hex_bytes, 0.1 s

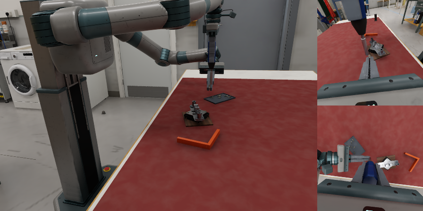R 242 238 1135, 0 100 0, -28 0 -96, 34. L 237 386 1150, -23 50 -83, -96 0 27, 3. Base. Camera 488, -2 38 93, 100 6 0

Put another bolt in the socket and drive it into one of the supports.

7F080180A800800800CF8800800800800800800FFF800800800
